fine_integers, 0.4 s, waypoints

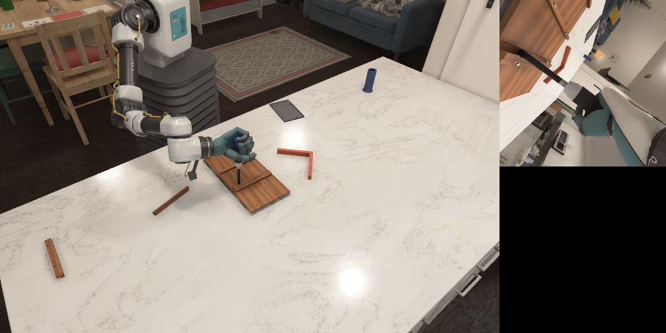R 651 -311 176, 96 25 -11, -26 96 -8, 0, tips 35 61 104, 20 35 71, 5 34 70, -9 31 66, -23 36 55. Base. Camera 1074 -971 832, -42 61 -67, 83 56 -1
65101,-31068,17643,-2860,16607,1296,0,3522,6115,10389,1968,3505,7080,549,3415,7028,-891,3092,6552,-2326,3556,5516,0,0,0

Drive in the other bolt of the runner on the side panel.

64591,-28427,17347,-4194,16416,-72,0,3450,6344,10313,2061,4418,5696,461,4396,5800,-1019,4017,5100,-1535,4670,5250,1,1,0
